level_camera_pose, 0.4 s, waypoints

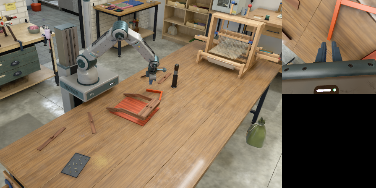R 117 998 1672, -4 94 33, 12 33 -94, 13. Base. Camera 1863, 2 55 83, 100 -4 0
R529749668496594533512533406013 B500500500

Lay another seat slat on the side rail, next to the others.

R533753709476586545541551424013
